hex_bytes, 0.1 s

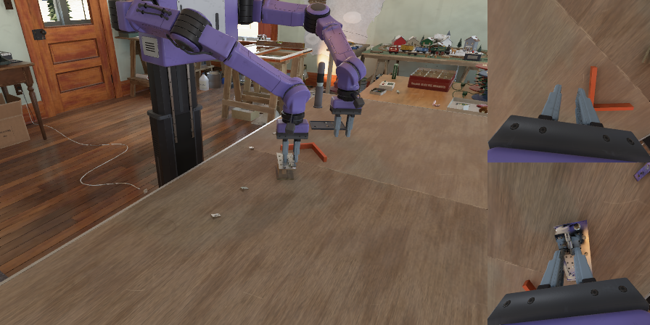R 147 468 973, 0 100 0, -100 0 2, 23. L 340 430 1092, -1 100 0, -100 -1 4, 29. Base. Camera 524, 0 45 89, 100 0 0

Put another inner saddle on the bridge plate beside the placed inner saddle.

7FB7FF8058008008009B8800800800800800800B1B800800800
